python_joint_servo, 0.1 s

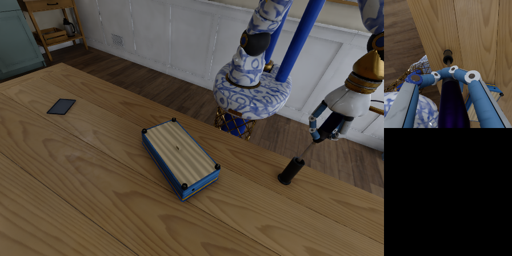R joints -47 17 1 113 0 48 91, 334 309 244, 2 3 -100, 74 -67 -1, 22, tips 0 -15 145, 10 -13 138, 2 25 142. Torso joints 562. Base. Camera 854 129 577, -67 -30 -68, -48 87 9
arm.servo_j([-0.820, 0.293, 0.025, 1.973, 0.003, 0.840, 1.583])
arm.gripper.move(0.022)
arm.move_thumb(0.000, -0.015, 0.145)
arm.move_index(0.010, -0.013, 0.138)
arm.move_middle(0.002, 0.025, 0.142)
torso.move(0.562)
base.move(0.000, 0.000, 0.000)

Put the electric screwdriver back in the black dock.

arm.servo_j([-0.815, 0.329, 0.028, 2.022, 0.011, 0.741, 1.574])
arm.gripper.move(0.007)
arm.move_thumb(0.000, 0.005, 0.134)
arm.move_index(-0.010, -0.005, 0.130)
arm.move_middle(0.014, -0.008, 0.126)
